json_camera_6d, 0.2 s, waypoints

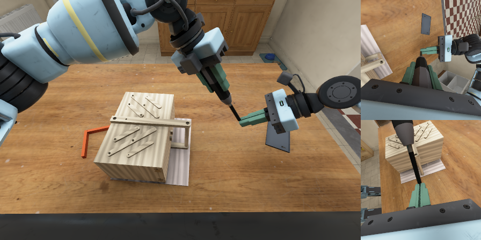R 193 5 458, -74 31 60, 20 -75 63, 2. L 94 -85 377, 58 60 55, 67 3 -75, 29. Base. Camera 582, 0 -62 -78
{"right": {"position": [0.193, 0.005, 0.458], "rotation": [-0.644, -0.582, -0.497, 0.196, -0.754, 0.627], "gripper": 0.002}, "left": {"position": [0.094, -0.085, 0.377], "rotation": [0.465, -0.798, 0.383, 0.666, 0.031, -0.745], "gripper": 0.029}, "base": [0.000, 0.000, 0.000]}

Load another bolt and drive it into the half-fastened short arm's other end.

{"right": {"position": [0.191, 0.003, 0.456], "rotation": [-0.636, -0.582, -0.506, 0.195, -0.756, 0.625], "gripper": 0.000}, "left": {"position": [0.097, -0.083, 0.379], "rotation": [0.465, -0.800, 0.380, 0.663, 0.030, -0.748], "gripper": 0.000}, "base": [0.000, 0.000, 0.000]}
